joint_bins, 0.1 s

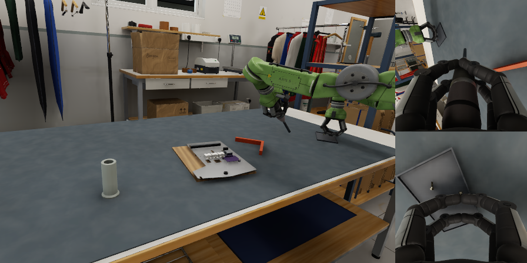R joints 7 8 44 47 46 -127 -158, 545 -251 18, -7 2 -100, -96 -28 6, 0, tips 18 -6 130, 18 7 130, -18 6 130, -18 -6 130. L joints 20 -3 82 18 96 -130 -51, 554 172 179, 11 -74 -67, -1 67 -74, 0, tips 22 3 141, 18 -9 143, -18 -8 143, -18 18 146. Torso joints 682. Base. Camera -129 990 404, 81 -50 -31, -51 -86 6

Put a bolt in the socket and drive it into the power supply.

128 129 128 128 128 128 128 0 128 128 128 128 128 128 128 128 128 128 128 128 128 128 128 128 128 128 128 0 128 128 128 128 128 128 128 128 128 128 128 128 128 128 128 128
